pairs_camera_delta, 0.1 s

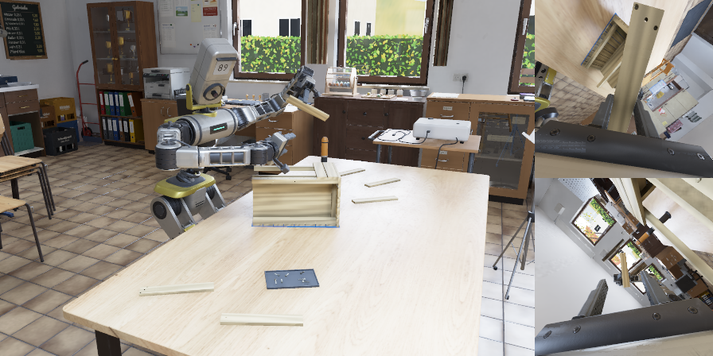R 76 -128 1665, 51 -25 82, -43 75 50, 58. L 152 -321 1967, -12 78 -61, 47 -50 -73, 35. Base. Camera 662, 0 -96 -29

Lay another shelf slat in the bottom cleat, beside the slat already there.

R: position x=+4 y=-2 z=+5 rotation rx=+0.0 ry=+0.0 rz=+0.1 | L: position x=-16 y=-8 z=-49 rotation rx=-6.9 ry=+5.0 rz=+1.7 grip=-10 | base forward=+0 left=+0 turn_left=+0.0
